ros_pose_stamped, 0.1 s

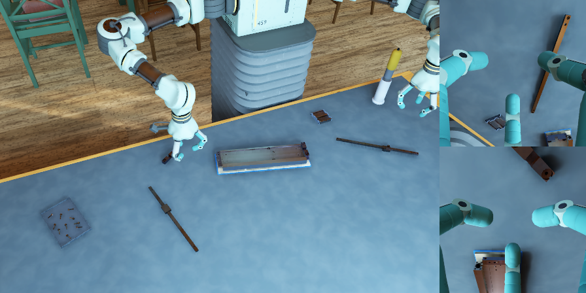R 384 -438 53, 1 0 -100, -72 69 0, 44, tips 0 -30 132, 26 15 132, -26 15 133. L 548 329 140, 0 0 -100, 100 0 0, 59, tips 0 38 146, 33 -19 147, -32 -19 147. Base. Camera 1215 -636 986, -63 24 -73, 36 93 0
right_pose: {position: {x: 0.3836, y: -0.4376, z: 0.0529}, orientation: {x: -0.392, y: 0.920, z: 0.000, w: 0.003}}
right_gripper: {position: 0.0442}
right_thumb: {thumb_x: 0.0000, thumb_y: -0.0302, thumb_z: 0.1325}
right_index: {index_x: 0.0259, index_y: 0.0150, index_z: 0.1325}
right_middle: {middle_x: -0.0260, middle_y: 0.0150, middle_z: 0.1328}
left_pose: {position: {x: 0.5478, y: 0.3288, z: 0.1402}, orientation: {x: -0.708, y: -0.706, z: 0.000, w: 0.002}}
left_gripper: {position: 0.0593}
left_thumb: {thumb_x: 0.0000, thumb_y: 0.0380, thumb_z: 0.1463}
left_index: {index_x: 0.0326, index_y: -0.0189, index_z: 0.1465}
left_middle: {middle_x: -0.0322, middle_y: -0.0187, middle_z: 0.1466}
base: {forward: 0.0000, left: 0.0000, turn_left: 0.000}

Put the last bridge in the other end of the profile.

right_pose: {position: {x: 0.3779, y: -0.4463, z: 0.0484}, orientation: {x: -0.222, y: 0.975, z: 0.000, w: 0.003}}
right_gripper: {position: 0.0444}
right_thumb: {thumb_x: 0.0000, thumb_y: -0.0306, thumb_z: 0.1325}
right_index: {index_x: 0.0260, index_y: 0.0152, index_z: 0.1324}
right_middle: {middle_x: -0.0264, middle_y: 0.0155, middle_z: 0.1328}
left_pose: {position: {x: 0.5478, y: 0.3287, z: 0.1401}, orientation: {x: -0.708, y: -0.706, z: 0.000, w: 0.003}}
left_gripper: {position: 0.0597}
left_thumb: {thumb_x: 0.0000, thumb_y: 0.0377, thumb_z: 0.1465}
left_index: {index_x: 0.0329, index_y: -0.0190, index_z: 0.1466}
left_middle: {middle_x: -0.0325, middle_y: -0.0190, middle_z: 0.1466}
